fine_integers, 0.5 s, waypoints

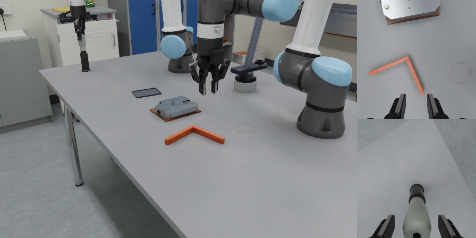R 497 -697 186, 2 -1 -100, -50 -86 0, 62. L 408 241 171, 0 0 -100, -98 17 0, 31. Camera 982 944 498, -50 -75 -44, -83 55 -1
49749,-69743,18551,30277,-8155,356,6203,40807,24134,17145,-20178,24066,63,3147

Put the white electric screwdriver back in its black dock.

49760,-69849,24484,30290,-8155,329,6202,40809,24138,17150,-20175,24061,48,3205
